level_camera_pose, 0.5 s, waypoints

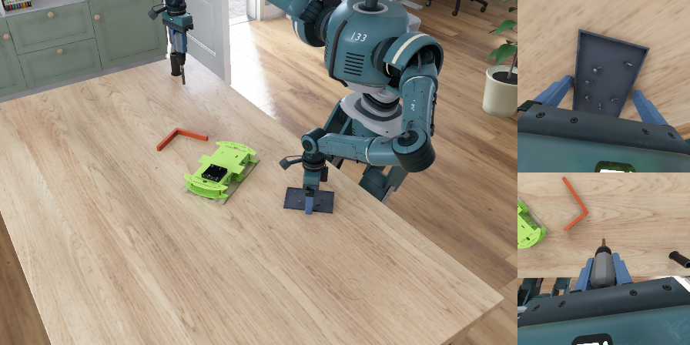R -274 728 1648, 0 100 -1, -71 1 70, 31. L 156 1004 1170, 0 100 0, 16 0 99, 110. Base. Camera 1017, 0 61 79, 100 0 0
R432682662500600499429501570031 L539751542500600500516500599110 B500500500

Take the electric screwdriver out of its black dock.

R441682649505600492440509579000 L540741542500600500540500592064
